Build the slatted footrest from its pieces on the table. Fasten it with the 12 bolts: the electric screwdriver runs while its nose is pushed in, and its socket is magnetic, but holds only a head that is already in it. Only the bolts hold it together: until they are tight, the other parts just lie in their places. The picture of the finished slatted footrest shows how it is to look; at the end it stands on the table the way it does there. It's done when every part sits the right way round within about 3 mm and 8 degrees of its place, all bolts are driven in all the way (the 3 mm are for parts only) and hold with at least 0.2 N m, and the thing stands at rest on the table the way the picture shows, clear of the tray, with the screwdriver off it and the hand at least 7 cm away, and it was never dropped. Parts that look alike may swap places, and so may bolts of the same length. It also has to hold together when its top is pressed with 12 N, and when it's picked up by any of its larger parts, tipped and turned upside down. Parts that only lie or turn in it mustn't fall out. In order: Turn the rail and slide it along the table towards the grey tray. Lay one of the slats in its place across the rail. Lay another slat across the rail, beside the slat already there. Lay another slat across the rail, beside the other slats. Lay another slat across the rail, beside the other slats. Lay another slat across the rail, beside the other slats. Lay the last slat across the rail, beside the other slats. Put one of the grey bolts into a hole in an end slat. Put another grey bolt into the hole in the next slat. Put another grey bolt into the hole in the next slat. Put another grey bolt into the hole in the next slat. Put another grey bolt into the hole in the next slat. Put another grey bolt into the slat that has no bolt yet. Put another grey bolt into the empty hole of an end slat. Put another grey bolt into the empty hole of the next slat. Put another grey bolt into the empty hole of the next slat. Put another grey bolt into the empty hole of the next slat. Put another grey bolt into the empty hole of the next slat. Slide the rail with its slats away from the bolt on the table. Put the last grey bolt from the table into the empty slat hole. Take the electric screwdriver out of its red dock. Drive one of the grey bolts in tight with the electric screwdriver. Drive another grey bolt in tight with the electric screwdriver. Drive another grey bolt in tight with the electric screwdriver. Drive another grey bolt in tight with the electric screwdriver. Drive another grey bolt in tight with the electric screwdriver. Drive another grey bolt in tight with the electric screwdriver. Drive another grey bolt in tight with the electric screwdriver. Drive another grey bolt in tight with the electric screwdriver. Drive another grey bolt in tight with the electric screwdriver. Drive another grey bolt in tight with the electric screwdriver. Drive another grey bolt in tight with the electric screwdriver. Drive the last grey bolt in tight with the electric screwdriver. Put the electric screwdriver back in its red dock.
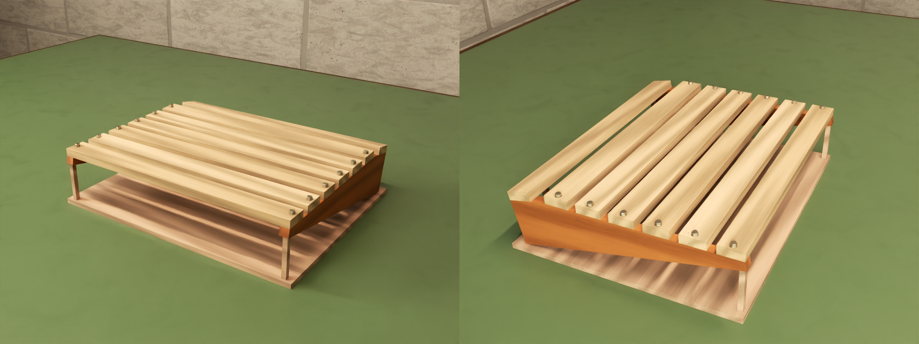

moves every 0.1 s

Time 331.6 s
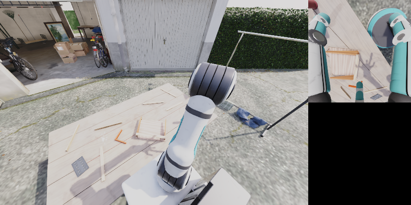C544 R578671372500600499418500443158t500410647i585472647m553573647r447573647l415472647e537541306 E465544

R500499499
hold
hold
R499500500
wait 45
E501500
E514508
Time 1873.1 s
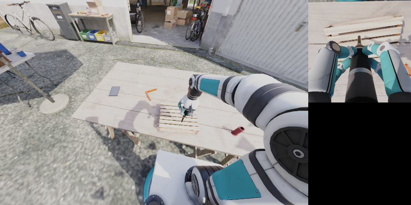C552 R552644341500600500464500593029t500478645i522493645m513518645r487518644l479493645e550531252 E513551

R461499496499453500500t503526483
R461499495499453500500t503526483
R462499495499453501500t503526483
R463498495499453501500t503526483i462517466
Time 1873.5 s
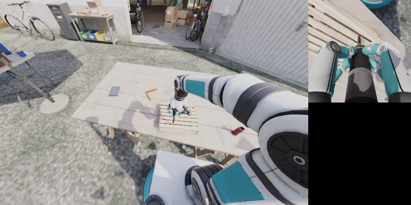C552 R533644339501600499408502540029t500478645i522493645m513518645r487518644l479493645e549531253 E513551

R464498496499453501500t503526483
R465498497499454500500t503526483
R467498499499459500500t503526483
R472498499499466501500t503526483
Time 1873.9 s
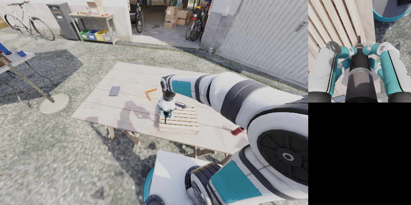C552 R519644339503600498402502482029t500478645i522493645m513518645r487518644l479493645e546532256 E513551

R481498499500475501500t503526483
R489498499500484501500t503526483
R495498499500493501500t503526483
Rt503526483
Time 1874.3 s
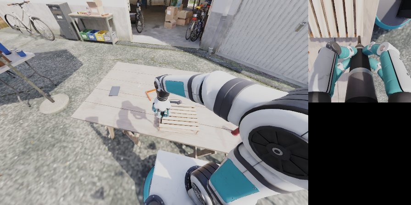C552 R511644339503600498413501451029t500478645i522493645m513518645r487518644l479493645e545532258 E513551

Rt503526483
Rt503526483
Rt503526483m479465466
R501498499500500500500t503526483
Rt503526483
Rt503526483
Rt503526483
Rt503526483
Rt503526483
Rt503526483i461516465
Rt503526483
Rt503526483i462516466
Rt503526483
Rt503526483
Rt503526483i461517465r523473473
Rt503526483
Rt503526483i462516466
Rt503526483
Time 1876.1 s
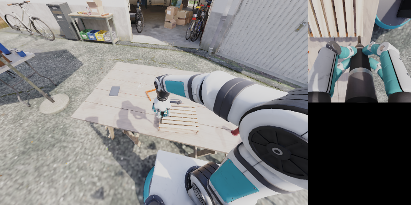C552 R512644339502600498413501451029t500478645i522493645m513518645r487518644l479493645e545532258 E513551

Rt503526483
Rt503526483
Rt503526483r523472473
Rt503526483
Rt503526483
Rt503526483
Rt503526483
Rt503526483
Rt503526483
Rt503526483
Rt503526483
Rt503526483
Rt503526483
Rt503526483
Rt503526483
R500498499t503526483
R499501499t503526483
R498504498t503526483
R497507498t503526483
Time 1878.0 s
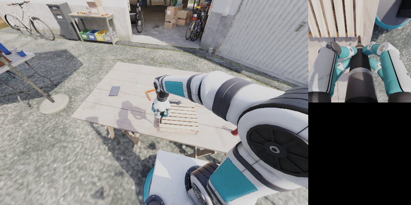C552 R511646339502600498413501451029t500478645i522493645m513518645r487518644l479493645e545532259 E513551

R497508498t503526483
R498506498t503526483
R500503499t503526483
Rt503526483
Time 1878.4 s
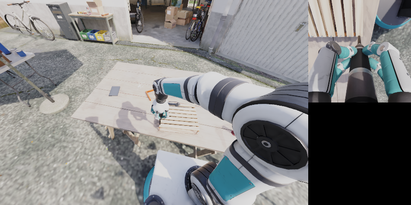C552 R510649338502600498413501451029t500478645i522493645m513518645r487518644l479493645e544532260 E513551

Rt503526483
Rt503526483
Rt503526483
Rt503526483
Rt503526483
Rt503526483
Rt503526483
Rt503526483
Rt503526483
Rt503526483
Rt503526483
Rt503526483
Rt503526483
Rt503526483
Rt503526483
R500499498t503526483
R500500498t503526483
R501501499t503526483
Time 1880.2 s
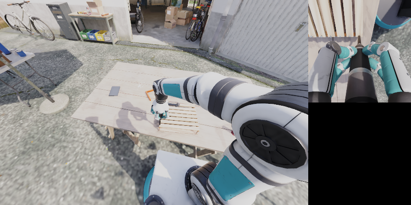C552 R510649338502600498413501451029t500478645i522493645m513518645r487518644l479493645e544532261 E513551

R501500501t503526483
Rt503526483r523472472
R499498499t503526483
Rt503526483
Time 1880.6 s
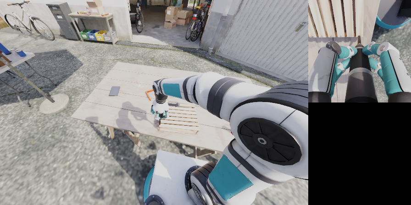C552 R509650339502600498413501451029t500478645i522493645m513518645r487518644l479493645e543533261 E513551

R500498497t503526483
R501499496t503526483
R502499496t503526483
R503499498t503526483
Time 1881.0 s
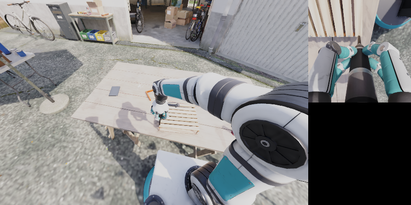C551 R509650338502600498413501451029t500478645i522493645m513518645r487518644l479493645e544532260 E513551

R504499499t503526483i462517465
R504499500t503526483
R503499501t503526483i462517466
R501498502t503526483
